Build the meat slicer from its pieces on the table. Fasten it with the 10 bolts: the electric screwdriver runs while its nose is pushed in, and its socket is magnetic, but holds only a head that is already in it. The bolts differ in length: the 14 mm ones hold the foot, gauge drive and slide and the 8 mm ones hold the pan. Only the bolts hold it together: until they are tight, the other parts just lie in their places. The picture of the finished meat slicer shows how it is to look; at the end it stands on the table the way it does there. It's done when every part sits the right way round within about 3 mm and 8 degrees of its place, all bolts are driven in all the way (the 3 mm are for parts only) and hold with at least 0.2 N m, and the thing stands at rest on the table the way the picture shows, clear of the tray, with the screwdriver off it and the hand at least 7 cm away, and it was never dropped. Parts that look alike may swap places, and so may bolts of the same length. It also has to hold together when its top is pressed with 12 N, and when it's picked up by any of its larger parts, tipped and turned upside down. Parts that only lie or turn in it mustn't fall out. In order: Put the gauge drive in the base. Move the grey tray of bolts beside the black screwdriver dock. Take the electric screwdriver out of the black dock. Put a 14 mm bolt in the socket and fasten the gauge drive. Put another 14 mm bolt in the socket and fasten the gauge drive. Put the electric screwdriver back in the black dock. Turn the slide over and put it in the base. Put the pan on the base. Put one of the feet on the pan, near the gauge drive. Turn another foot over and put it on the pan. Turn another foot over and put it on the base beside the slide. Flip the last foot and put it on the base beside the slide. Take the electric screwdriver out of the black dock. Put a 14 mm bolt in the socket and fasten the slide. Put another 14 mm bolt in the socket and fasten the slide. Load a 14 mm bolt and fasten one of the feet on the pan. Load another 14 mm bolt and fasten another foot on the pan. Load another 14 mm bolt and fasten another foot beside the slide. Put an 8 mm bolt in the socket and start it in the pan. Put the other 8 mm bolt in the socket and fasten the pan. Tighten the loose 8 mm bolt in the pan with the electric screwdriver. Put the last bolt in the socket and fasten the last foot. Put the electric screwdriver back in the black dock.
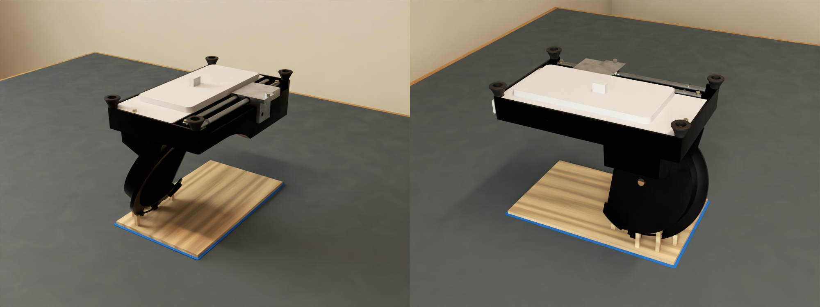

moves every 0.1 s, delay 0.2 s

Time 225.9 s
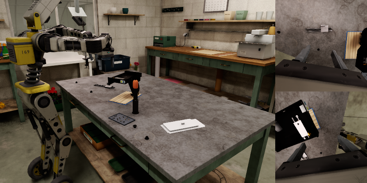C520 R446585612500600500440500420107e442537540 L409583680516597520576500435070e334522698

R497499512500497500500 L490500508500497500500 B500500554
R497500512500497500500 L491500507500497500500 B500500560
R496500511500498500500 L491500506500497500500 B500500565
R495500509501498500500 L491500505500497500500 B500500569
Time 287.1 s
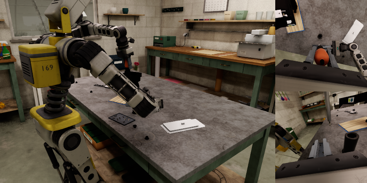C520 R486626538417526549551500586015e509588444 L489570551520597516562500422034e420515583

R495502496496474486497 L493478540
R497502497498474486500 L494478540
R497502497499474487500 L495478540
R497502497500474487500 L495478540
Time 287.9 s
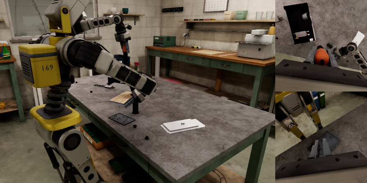C520 R482628535424562480474499597013e512575475 L483552587520597516562500421034e403512591

R500502500507475489496 L494502540
R500501500508474489500 L495509534
R500501501509474490500e499488511 L496514525
R500501503510474491500 L498516516
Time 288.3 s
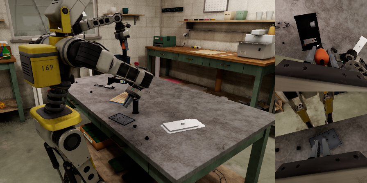C520 R482629534449577462439499579010e509570485 L481551606520597516562500422034e400514593

R500501503511475492500 L499514508
R500500504511475493500 L499509502
R500499505512475494500 L499503500
R498500505513474496500
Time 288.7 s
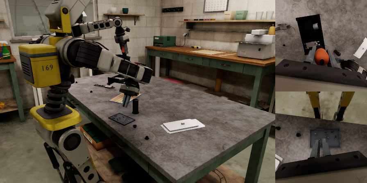C520 R482629536476589460413499549010e509566488 L480558612521597516562500422034e398518595

R499500505513474497500 L500499499
R498500506513475498500
R497500506513475499500e508493494
R496500506513474501500 Le500496499
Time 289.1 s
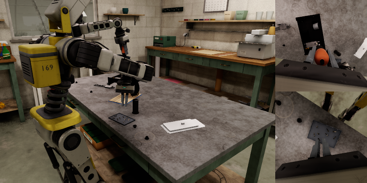C520 R482629538496596473401499511010e511564487 L480559612520597516562500422034e398518595

R497499506512476502500
R496500505511479502500
R497500504509484502500
R497499503506489502500
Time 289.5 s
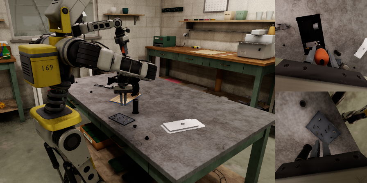C520 R480629541501600492404499473010e514562484 L480559612520597516562500422034e398517595

R498499501503494501500 L500499500
R499500500
hold
hold
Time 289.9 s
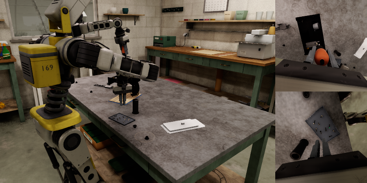C520 R479629542500600500409500459010e516561481 L480559612520597516562500422034e398517595

hold
hold
hold
hold
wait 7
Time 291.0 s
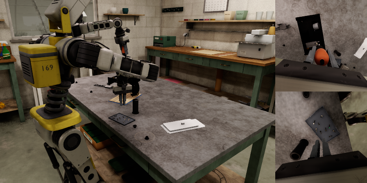C520 R479629542500600500408500460010e516562481 L480559612520597516562500422034e398517595

hold
hold
hold
hold
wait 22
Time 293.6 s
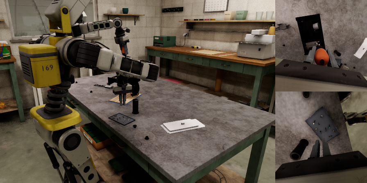C520 R479629542500600500408500460010e516562481 L480559612520597516562500422034e398517595

hold
hold
hold
hold
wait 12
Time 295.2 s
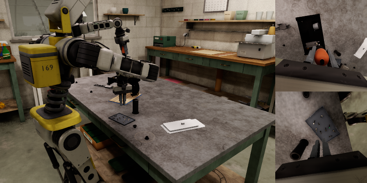C520 R479629542500600500408500460010e516562481 L480559612520597516562500422034e398517595

hold
hold
hold
hold
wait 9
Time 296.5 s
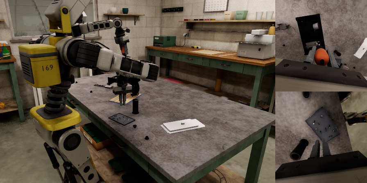C520 R479629542500600500408500460010e516562481 L480559612520597516562500422034e398517595

hold
hold
hold
hold
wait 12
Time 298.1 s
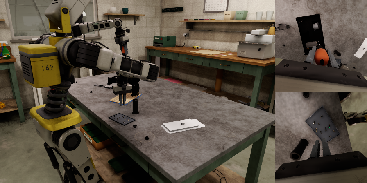C520 R479629542500600500408500460010e516562481 L480559612520597516562500422034e398517595

hold
hold
hold
hold
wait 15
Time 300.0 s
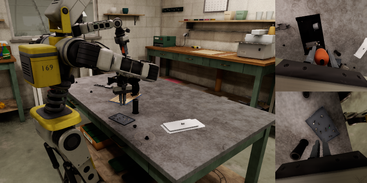C520 R479629542500600500408500460010e516562481 L480559612520597516562500422034e398517595

hold
hold
hold
hold
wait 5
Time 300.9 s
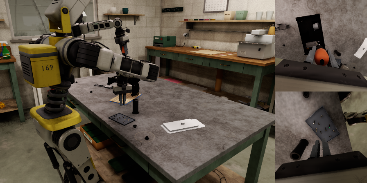C520 R479629542500600500408500460010e516562481 L480559612520597516562500422034e398517595

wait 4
R500503500 L500500500
R500511500 L500503499
R499520500 L500506499
R499528500500499500500 L500507500
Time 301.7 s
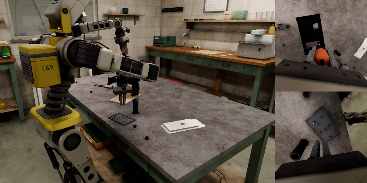C520 R479630542500600500408500460010e516562481 L480559612521596516562500422034e398518595

R500531500500499501500 L500506501
R501528500 L500504501
R501522499 L500502500
R500515500 L499501499
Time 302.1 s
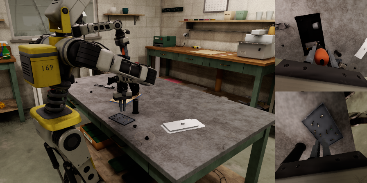C520 R479641542499600499409499459010e513567481 L480562612520597516562500422034e398519595

R500509501 L499501499
R500506500
R500504499 L500501500
hold
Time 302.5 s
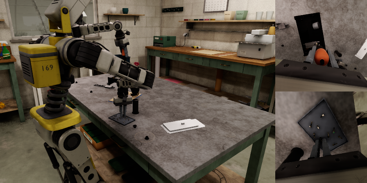C520 R479648542499600499409499459010e511571481 L480563612521596516562500422034e398520595

hold
R500501501500500500503
R500501501500500500503
R500501501500500500497
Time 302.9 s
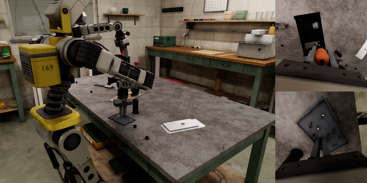C520 R479649542499600499409499459010e511571481 L480564612520597516562500422034e398520595

R501501501500500500495
hold
hold
R500501499
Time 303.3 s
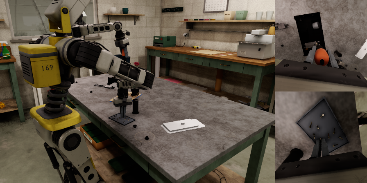C520 R479649542499600499409499459005e511571481 L480564612520596516562500422034e398520595

R500501498
R501501497
R501501497500500500504
R501501497500500500504
R501501498500500500504
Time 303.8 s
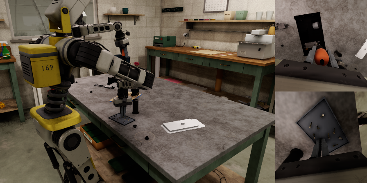C520 R479649542499600500409499459005e511571481 L480564612521597516562500422034e398520595

hold
R501501499500500499491
hold
hold
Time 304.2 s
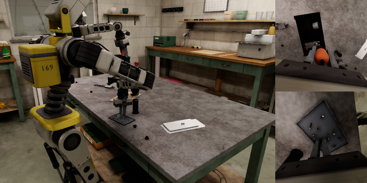C520 R479649541499600500409499459010e511571480 L480564612521596516562500422034e398520595

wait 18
L500500499
L500501499
L500502500
L500502500
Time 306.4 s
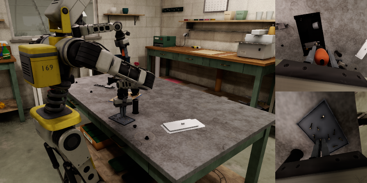C520 R479649541500600500409500459006e511571480 L480564612520596517562500422034e398520595

L500502500
hold
hold
hold
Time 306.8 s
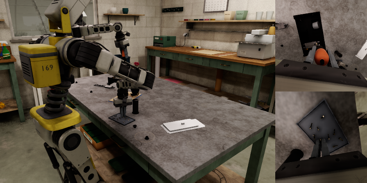C520 R479649541500600500409500459006e511571480 L480565612520597516562500422034e398520595

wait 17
R500501500499500501504
L500501500
R500501500500500500514 L500502500
L500504500
R502501500500501500491 L500506500
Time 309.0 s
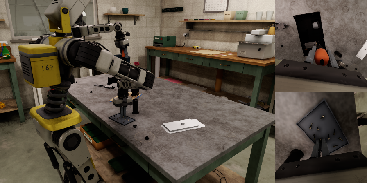C520 R479649541498600499409498459018e511571480 L480565612521596517562500422034e397520595

L500506501
R502498500 L500506501
R500493500e503494502
R500486502 L501505500
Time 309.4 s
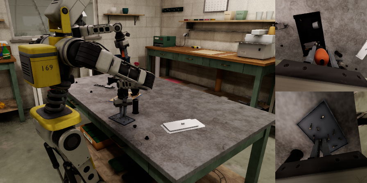C520 R479649541499600500409499459011e511572480 L480566612521596516562500422034e397521596

R500478502
R499472502
R500468502500500499500
R500470502 L500505501
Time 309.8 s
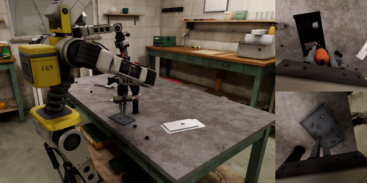C520 R479642541499600500409499459011e513568481 L480566612520596517562500422034e398521596

R500478502
R501486501
hold
R500499501 L501505500
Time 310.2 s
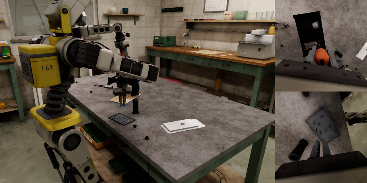C520 R479630542500600500409500459011e516563481 L480566612521596517562500422034e397521596

R500500501
hold
hold
hold
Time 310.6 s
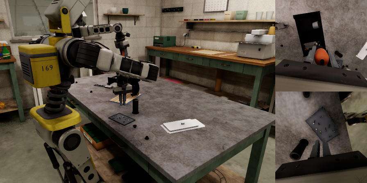C520 R479629542500600500409500459011e516562481 L480566612520596517562500422034e398521596

L500505501
hold
L500505500
hold
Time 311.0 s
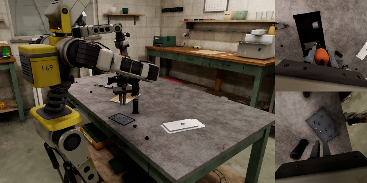C520 R479629542500600500409500459011e516562481 L480566612520596517562500422034e398521596

L501505500
hold
hold
L500505501
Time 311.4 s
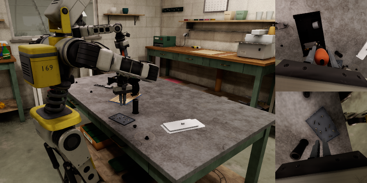C520 R479629542500600500409500459011e516562481 L480567612520596517562500422034e397521596

hold
L500506500
hold
hold
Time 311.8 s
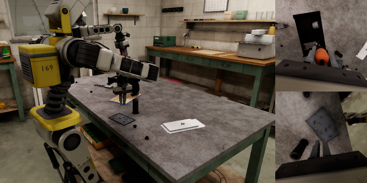C520 R479629542500600500409500459011e516562481 L480567612521596517562500422034e397521596

hold
hold
hold
hold
